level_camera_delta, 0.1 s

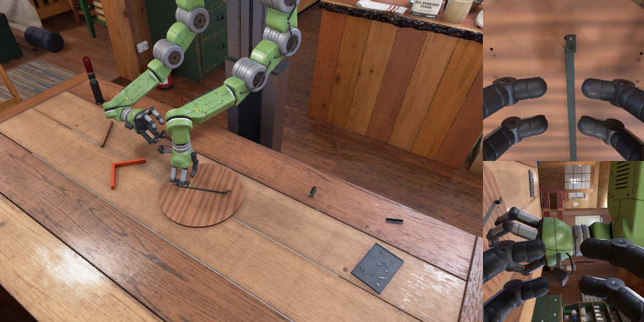R -294 763 995, 82 -1 -57, -1 -100 1, 26, tips 18 -21 131, 18 21 131, -18 21 131, -18 -20 131. L -205 894 874, -2 100 -3, 28 4 96, 27, tips 18 22 131, 18 -21 131, -18 -21 130, -18 21 131. Base. Camera 1710, 0 68 74, 100 0 0

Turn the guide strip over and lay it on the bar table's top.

R500500500500500500500t500500500i500499500m500500500r500500500 L500475501500500500501i500500500m500500500r500500500 B500500500
